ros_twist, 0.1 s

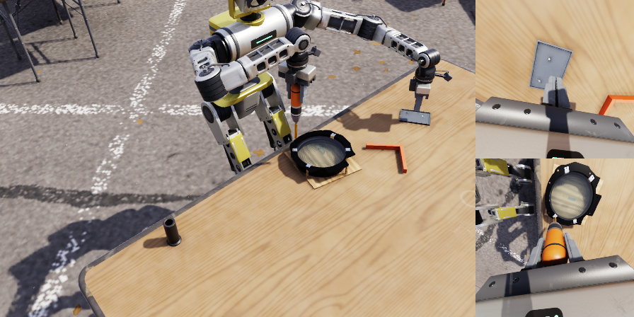R 374 -84 287, -1 0 -100, 97 26 -1, 36. L 520 420 60, 4 -6 -100, 59 -80 7, 2. Base. Camera 1278 -940 1188, -61 40 -68, 61 79 -8

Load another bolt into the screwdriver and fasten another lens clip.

right_twist: {linear: {x: 0.026, y: 0.056, z: 0.048}, angular: {x: 0.00, y: -0.03, z: -0.66}}
right_gripper: {position: 0.026}
left_twist: {linear: {x: 0.093, y: -0.123, z: 0.039}, angular: {x: -0.38, y: -0.22, z: 0.51}}
left_gripper: {position: 0.000}
cmd_vel: {linear: {x: 0.000, y: 0.000}, angular: {z: 0.00}}
